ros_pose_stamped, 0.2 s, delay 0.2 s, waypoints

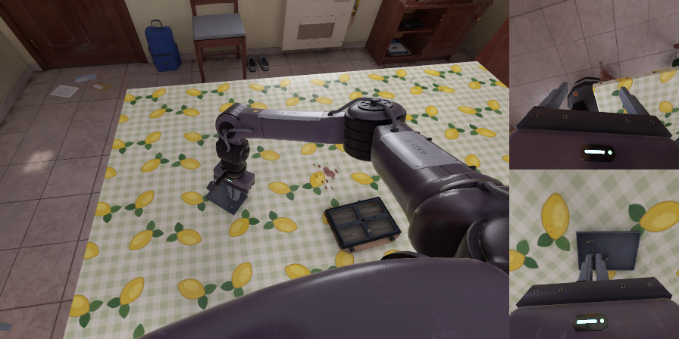R 494 -93 20, -6 7 -100, 74 67 0, 6. L 263 459 131, 0 0 -100, 86 -51 1, 98. Base. Head -20 55. Camera 123 -22 698, 54 -20 -82, -34 -94 0
right_pose: {position: {x: 0.4937, y: -0.0935, z: 0.0197}, orientation: {x: -0.406, y: -0.913, z: -0.018, w: 0.042}}
right_gripper: {position: 0.0060}
left_pose: {position: {x: 0.2631, y: 0.4587, z: 0.1311}, orientation: {x: 0.868, y: 0.497, z: 0.001, w: 0.003}}
left_gripper: {position: 0.0977}
base: {forward: 0.0000, left: 0.0000, turn_left: 0.000}
head: {pan: -0.351, tilt: 0.960}

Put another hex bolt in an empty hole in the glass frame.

right_pose: {position: {x: 0.4780, y: -0.1220, z: 0.0466}, orientation: {x: -0.328, y: -0.942, z: -0.061, w: 0.040}}
right_gripper: {position: 0.0033}
left_pose: {position: {x: 0.2629, y: 0.4587, z: 0.1312}, orientation: {x: 0.868, y: 0.497, z: 0.001, w: 0.003}}
base: {forward: 0.0001, left: 0.0001, turn_left: 0.000}
head: {pan: -0.338, tilt: 0.960}
